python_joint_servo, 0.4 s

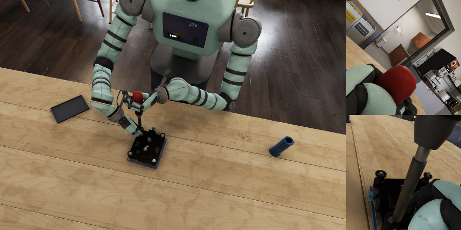R joints 44 25 -21 93 97 -96 24, 495 -53 810, -35 26 -90, 61 79 -1, 13, tips 12 21 105, 13 57 105, 5 36 61. L joints 35 11 -36 117 7 -42 134, 495 -93 1009, 21 -97 13, -98 -20 8, 0, tips 12 -48 96, 16 -30 99, 4 -31 98. Torso joints 191. Base. Camera 846 158 1554, -53 -12 -84, -32 94 7
right.servo_j([0.761, 0.437, -0.370, 1.619, 1.688, -1.672, 0.415])
right.gripper.move(0.013)
right.move_thumb(0.012, 0.021, 0.105)
right.move_index(0.013, 0.057, 0.105)
right.move_middle(0.005, 0.036, 0.061)
left.servo_j([0.614, 0.198, -0.630, 2.047, 0.122, -0.738, 2.346])
left.gripper.move(0.000)
left.move_thumb(0.012, -0.048, 0.096)
left.move_index(0.016, -0.030, 0.099)
left.move_middle(0.004, -0.031, 0.098)
torso.move(0.191)
base.move(0.000, 0.000, 0.000)

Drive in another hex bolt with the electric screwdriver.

right.servo_j([0.855, 0.445, -0.369, 1.532, 1.772, -1.716, 0.394])
right.gripper.move(0.015)
right.move_thumb(0.012, 0.020, 0.105)
right.move_index(0.012, 0.058, 0.106)
right.move_middle(0.005, 0.037, 0.062)
left.servo_j([0.658, 0.236, -0.609, 2.064, 0.180, -0.772, 2.365])
left.move_thumb(0.019, -0.065, 0.085)
left.move_index(0.015, -0.017, 0.090)
left.move_middle(0.004, -0.031, 0.097)
